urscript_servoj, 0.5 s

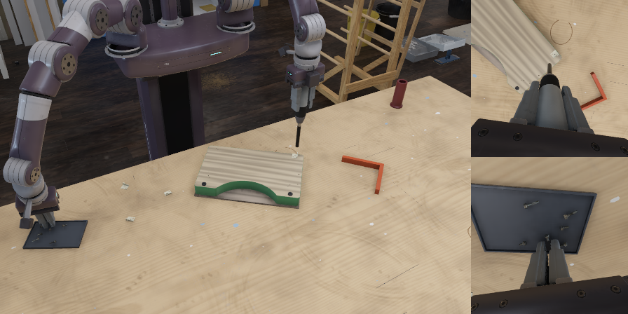R joints 47 74 22 46 -9 48 151, 355 -547 24, -21 4 -98, -20 -98 0, 8. L joints 0 26 22 93 0 38 -1, 470 189 251, 0 0 -100, 1 100 0, 32. Torso joints 784. Base. Camera 1328 -461 899, -70 36 -62, 46 89 -1
servoj([0.8226, 1.2980, 0.3881, 0.7987, -0.1613, 0.8350, 2.6396]) # right
rq_move(234) # right
servoj([0.0039, 0.4612, 0.3904, 1.6305, 0.0018, 0.6556, -0.0179]) # left
rq_move(168) # left
set_torso([0.784])
set_base([0.000, 0.000, 0.0000])

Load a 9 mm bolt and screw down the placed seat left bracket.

servoj([0.8225, 1.3321, 0.3771, 0.7740, -0.1590, 0.8363, 2.6450]) # right
rq_move(207) # right
servoj([0.0032, 0.4610, 0.3890, 1.6295, 0.0015, 0.6586, -0.0172]) # left
rq_move(195) # left
